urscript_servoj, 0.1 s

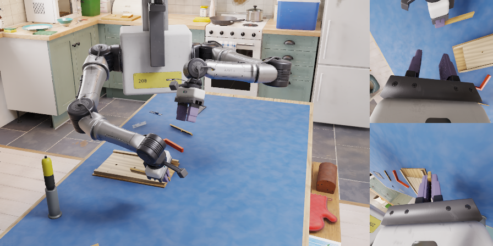R joints 72 13 -79 63 -80 93 -10, 559 -22 139, -42 24 -87, 75 -46 -48, 6. L joints 91 36 -82 122 72 -81 30, 484 68 325, 40 -23 -89, -79 -58 -21, 40. Torso joints 489. Base. Camera 1749 -116 877, -90 13 -41, 14 99 0
servoj([1.2501, 0.2248, -1.3865, 1.0959, -1.4036, 1.6235, -0.1765]) # right
rq_move(239) # right
servoj([1.5855, 0.6236, -1.4336, 2.1232, 1.2564, -1.4208, 0.5240]) # left
rq_move(146) # left
set_torso([0.489])
set_base([0.000, 0.000, 0.0000])

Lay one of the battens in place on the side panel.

servoj([1.2489, 0.2002, -1.3711, 1.0830, -1.3699, 1.6406, -0.1755]) # right
rq_move(255) # right
servoj([1.5388, 0.5943, -1.5013, 2.1775, 1.0586, -1.3491, 0.4094]) # left
set_base([0.000, 0.000, -0.0001])
